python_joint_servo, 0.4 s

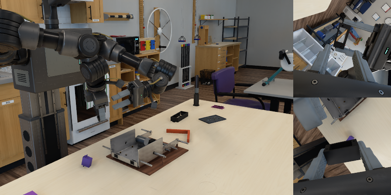R joints 107 28 -111 105 -54 34 -66, 454 -108 276, -32 36 -88, 79 -41 -46, 59. L joints 63 21 -60 87 -61 35 -17, 473 -40 299, -41 -88 -26, 36 -41 84, 44. Torso joints 773. Base. Camera 1217 -821 602, -58 77 -26, 80 60 -2
right.servo_j([1.869, 0.486, -1.942, 1.841, -0.946, 0.590, -1.149])
right.gripper.move(0.059)
left.servo_j([1.106, 0.375, -1.052, 1.519, -1.067, 0.610, -0.303])
left.gripper.move(0.044)
torso.move(0.773)
base.move(0.000, 0.000, 0.000)

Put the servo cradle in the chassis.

right.servo_j([1.863, 0.479, -1.921, 1.813, -0.905, 0.656, -1.281])
right.gripper.move(0.049)
